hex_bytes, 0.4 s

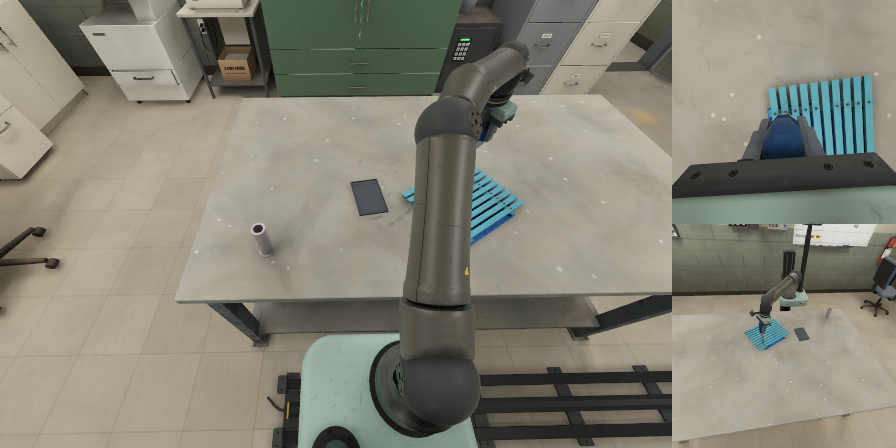R 448 494 685, 22 97 13, 50 0 -86, 33. Base. Camera 673, 0 82 57, 100 0 0

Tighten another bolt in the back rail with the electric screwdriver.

7EC7FB840800800800C93800800800
